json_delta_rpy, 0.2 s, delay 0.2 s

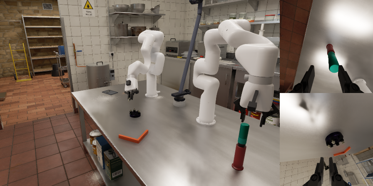R 402 -120 117, 40 55 -73, -56 78 28, 12. L 303 737 254, 0 0 -100, 34 -94 0, 56. Camera 1022 1076 584, -48 -82 -31, -86 51 -2

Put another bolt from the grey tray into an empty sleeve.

{"right": {"position": {"x": -13.9, "y": 27.7, "z": -10.9}, "rotation": {"roll": 4.5, "pitch": 4.3, "yaw": -3.5}, "grip": 0.01}}
